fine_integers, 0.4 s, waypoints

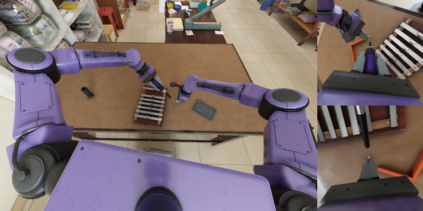R 529 -43 44, 3 24 -97, 100 1 3, 2. L 536 97 173, -2 -62 -78, -50 68 -53, 31. Base. Camera 115 13 694, 47 9 -88, 19 -98 0
52884,-4272,4382,-20889,-21260,-2833,164,53633,9689,17332,7175,-27087,9372,3096,0,0,0

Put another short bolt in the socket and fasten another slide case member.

52900,-3418,4509,-21417,-20321,-2785,0,53513,9326,17002,7330,-26937,9471,2092,-1,0,1
